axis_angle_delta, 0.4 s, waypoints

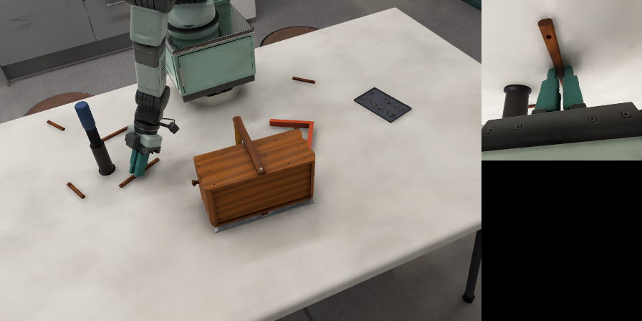R 278 -326 17, 21 -45 -87, 91 42 0, 11. Camera 1240 -337 920, -67 22 -70, 39 92 -8

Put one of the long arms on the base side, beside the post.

position: 8.1 6.7 11.5; rotation: 0.85 0.28 -0.44 25.8; gripper: 0.0
